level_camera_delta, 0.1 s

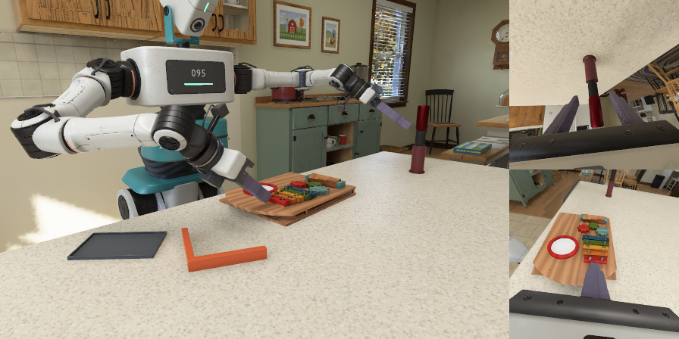R 15 230 677, 59 64 49, 64 0 -77, 0. L 488 124 1062, 75 60 -26, 33 0 94, 75. Base. Camera 283, 0 25 97, 100 2 0

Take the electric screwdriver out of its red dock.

R500500500500500500504 L500501500500500500496 B500500500
